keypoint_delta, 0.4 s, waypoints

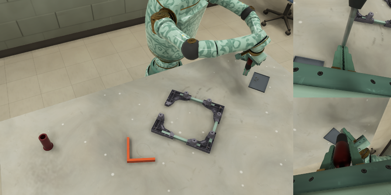R 532 837 979, 21 90 38, -55 -22 81, 32. L 570 985 1052, -38 61 -70, -88 0 48, 2. Base. Camera 1086, 0 75 66, 100 0 0

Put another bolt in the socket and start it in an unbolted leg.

R500500500482493526516506475 L500500500470500516530500483 B500500500
